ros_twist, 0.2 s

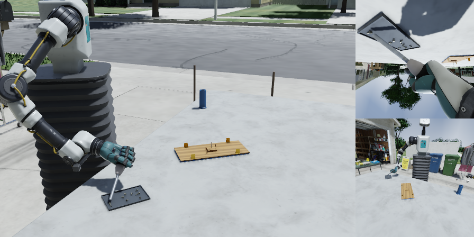R 262 -502 128, 68 -64 36, 61 21 -77, 0, tips 36 63 103, 20 36 70, 5 34 70, -9 31 64, -22 30 63. Base. Camera 341 -1617 692, 7 93 -35, 100 -8 -1

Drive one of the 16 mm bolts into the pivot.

twist: {linear: {x: -0.005, y: 0.065, z: -0.046}, angular: {x: -0.17, y: 0.46, z: 0.52}}
gripper: {position: 0.000}
thumb: {thumb_x: 0.000, thumb_y: 0.000, thumb_z: 0.000}
index: {index_x: 0.000, index_y: 0.000, index_z: 0.000}
middle: {middle_x: 0.000, middle_y: 0.000, middle_z: 0.000}
ring: {ring_x: 0.000, ring_y: 0.000, ring_z: 0.000}
little: {little_x: 0.000, little_y: 0.000, little_z: 0.000}
cmd_vel: {linear: {x: 0.000, y: 0.000}, angular: {z: 0.00}}
